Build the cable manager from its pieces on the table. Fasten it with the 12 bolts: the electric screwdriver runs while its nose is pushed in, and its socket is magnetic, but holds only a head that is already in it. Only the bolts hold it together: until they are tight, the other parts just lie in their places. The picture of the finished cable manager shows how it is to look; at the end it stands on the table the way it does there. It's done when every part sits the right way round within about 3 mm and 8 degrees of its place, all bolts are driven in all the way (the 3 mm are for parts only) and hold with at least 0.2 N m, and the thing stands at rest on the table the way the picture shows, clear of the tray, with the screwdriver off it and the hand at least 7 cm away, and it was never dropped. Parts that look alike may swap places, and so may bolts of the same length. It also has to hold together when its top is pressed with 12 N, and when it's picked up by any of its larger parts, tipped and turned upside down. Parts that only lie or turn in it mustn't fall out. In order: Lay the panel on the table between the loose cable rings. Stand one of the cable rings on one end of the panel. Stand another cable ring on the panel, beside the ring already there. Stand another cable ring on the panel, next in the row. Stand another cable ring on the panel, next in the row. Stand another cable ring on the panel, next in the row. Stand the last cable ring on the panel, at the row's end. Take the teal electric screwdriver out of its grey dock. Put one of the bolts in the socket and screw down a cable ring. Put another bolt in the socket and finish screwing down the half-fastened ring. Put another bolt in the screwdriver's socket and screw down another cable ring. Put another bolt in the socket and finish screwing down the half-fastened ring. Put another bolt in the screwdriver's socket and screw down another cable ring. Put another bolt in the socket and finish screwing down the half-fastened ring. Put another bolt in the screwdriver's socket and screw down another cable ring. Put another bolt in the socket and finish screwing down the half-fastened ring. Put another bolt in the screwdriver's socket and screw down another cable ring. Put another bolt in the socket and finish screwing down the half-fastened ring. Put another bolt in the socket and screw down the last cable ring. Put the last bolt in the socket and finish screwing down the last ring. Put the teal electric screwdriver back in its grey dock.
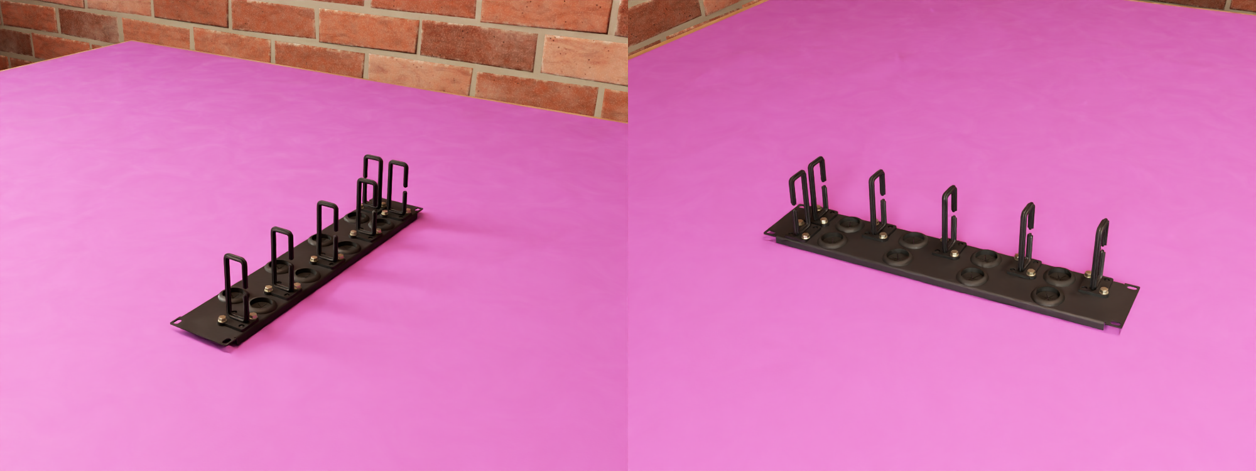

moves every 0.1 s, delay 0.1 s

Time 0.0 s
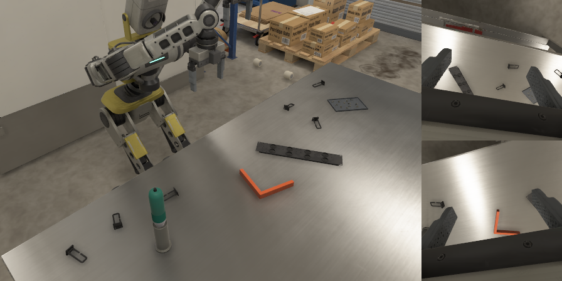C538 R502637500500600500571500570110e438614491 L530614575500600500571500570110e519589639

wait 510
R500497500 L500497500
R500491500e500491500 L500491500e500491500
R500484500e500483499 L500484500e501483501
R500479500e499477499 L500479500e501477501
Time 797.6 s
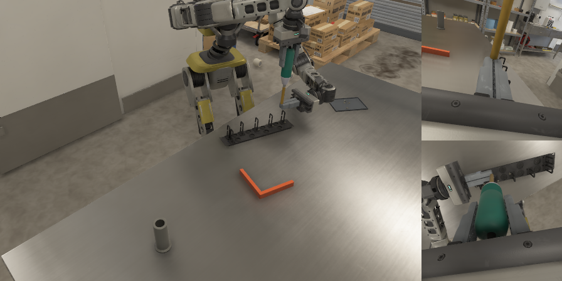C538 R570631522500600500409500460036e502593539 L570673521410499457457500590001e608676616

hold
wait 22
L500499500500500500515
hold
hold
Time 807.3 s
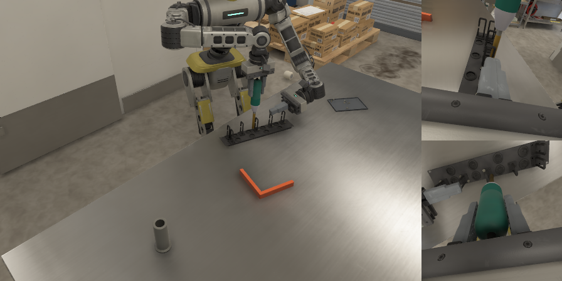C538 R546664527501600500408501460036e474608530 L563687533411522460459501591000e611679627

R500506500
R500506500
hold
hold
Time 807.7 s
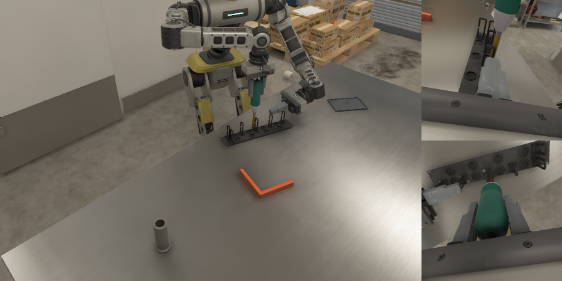C538 R546664527501600500408501460036e474608530 L563687533411522460459501591000e611679627

hold
hold
hold
hold
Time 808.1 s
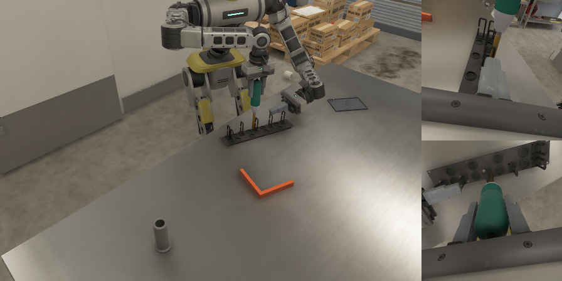C538 R546664527501600500408501460036e474608530 L563687533411522460459501591000e611679627

hold
hold
hold
hold
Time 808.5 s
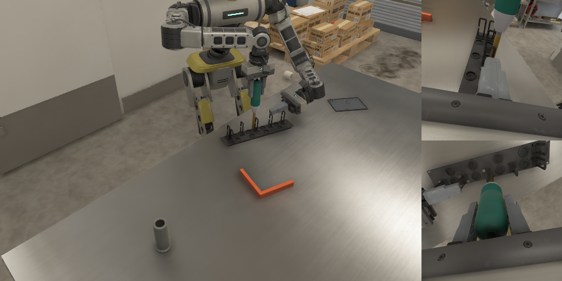C538 R546664527501600500409501460036e474608530 L563687533411522460459501591000e612679627

hold
hold
hold
hold
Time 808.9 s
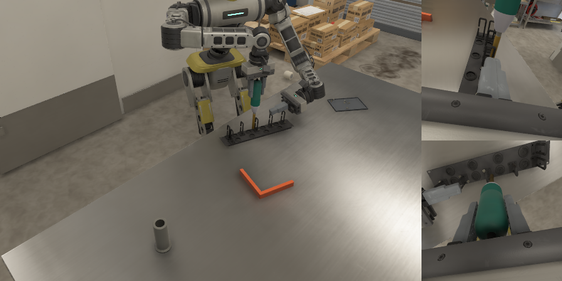C538 R546664527501600500409501460036e474608530 L563687533411522460459501591000e612679627

hold
hold
hold
hold
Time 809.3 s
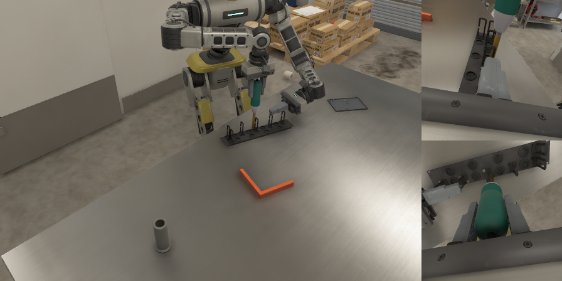C538 R546664527501600500409501460036e474608530 L563687533411522460459501591000e612679627

hold
hold
hold
hold
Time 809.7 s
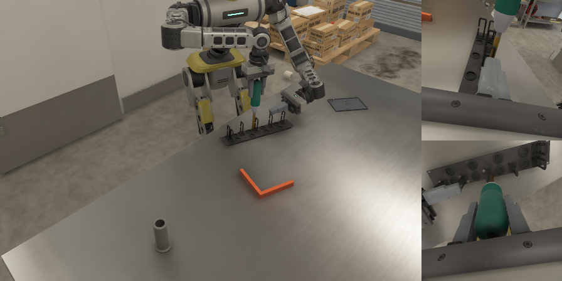C538 R546664527501600500409501460036e474608530 L563687533411522460459501591000e612679627

hold
hold
hold
hold
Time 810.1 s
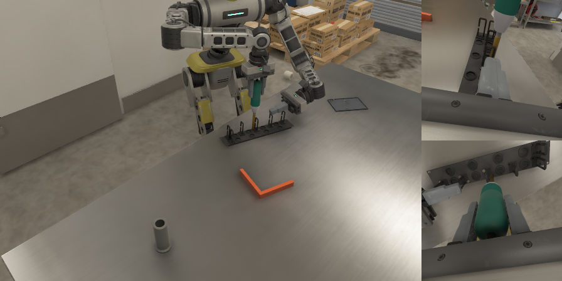C538 R546664527501600500409501460036e474608530 L563687533411522460459501591000e612679627

hold
hold
hold
hold
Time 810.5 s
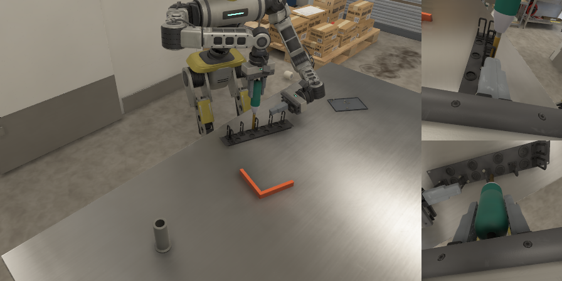C538 R546664527501600500409501460036e474608530 L563687533411522460459501591000e612679627

R500504499
hold
hold
hold
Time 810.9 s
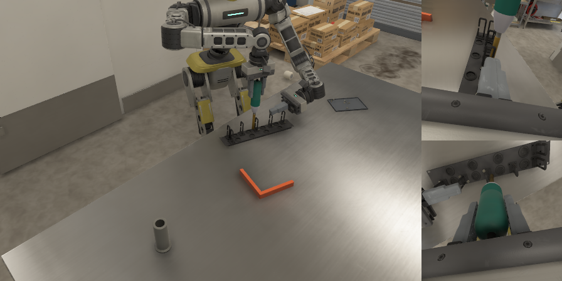C538 R546665527501600500409501459036e474609530 L563687533411522460459501591000e612679627

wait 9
R500502499
R500500499
R500499499
R500498499
hold
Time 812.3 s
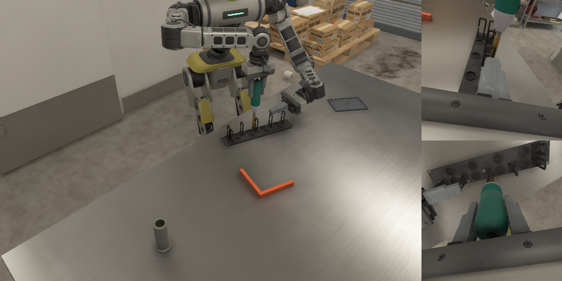C538 R546664527501600500409501460036e474608530 L563687533411522460459501591000e612679627

R500497499
hold
hold
hold
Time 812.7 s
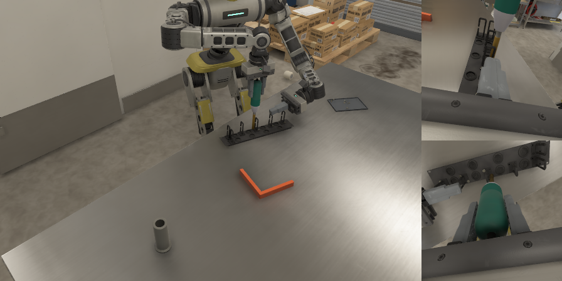C538 R546664527501600500409501460036e474608530 L563687533411522460459500591000e612679627

hold
hold
hold
hold
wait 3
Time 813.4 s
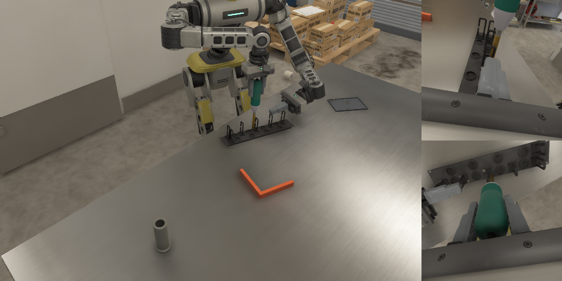C538 R546663527501600500408501460036e474608530 L563687533411522460459500591000e612679627

hold
R501499500
R500495500
R499490500 L501508500
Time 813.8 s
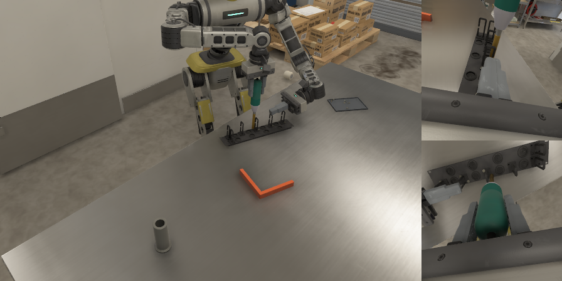C538 R546663527501600500409501460036e474608530 L563687533411522460459500591000e612679627

R499481499
R499471500 L501507500
R502463499 L501504500
R505458497 L502498500
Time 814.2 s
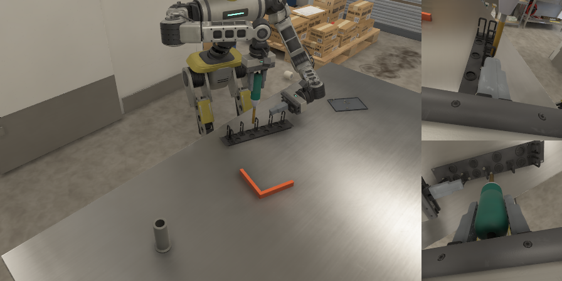C538 R546655527501600500408501460036e474604530 L563687533411522460459500591000e612679626

R512456494 L505490501503499498500
R520457491 L508482503507498499500
R525459490 L515481506515496500500
R526462490499500500500 L524486510524493500514
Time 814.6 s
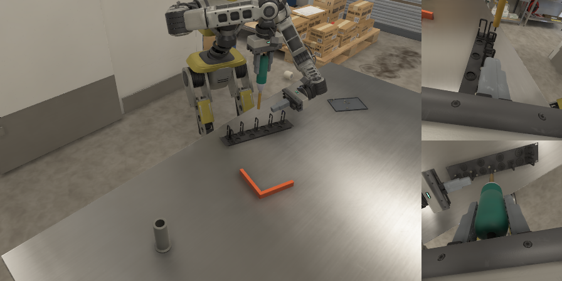C538 R551637524500600501409501460036e481596533 L565683533412526460458496591000e615677627

R523468492 L531491514530490499506
R518477494 L535495517533488499507e525480510
R510486496 L537498518533485499500
L538501518533483499500
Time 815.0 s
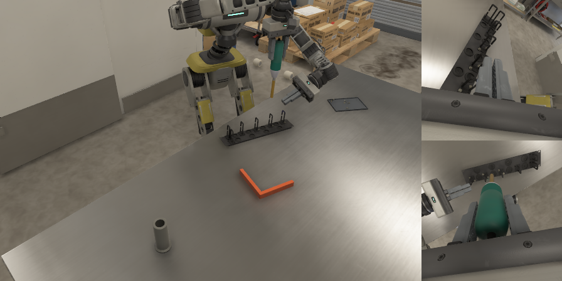C538 R561623521500600500409500460036e494589538 L578679539418543463446461574004e626669630

L538503518532482498500
L539505518531481498504
L539506519530479497500
R501499501 L540505519529477496503
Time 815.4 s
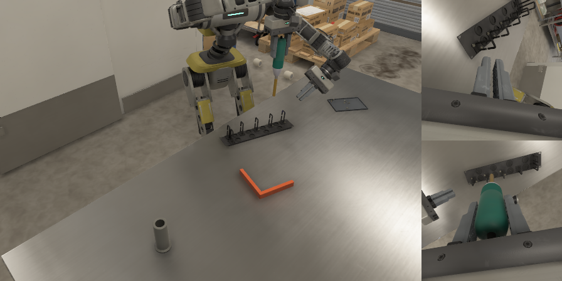C538 R562622520500600500409500460036e495589538 L594680547429562468430436531006e635659635

L540504519527476496500
L541503519526475496500
L541504518525473495500
L540507517524472494500
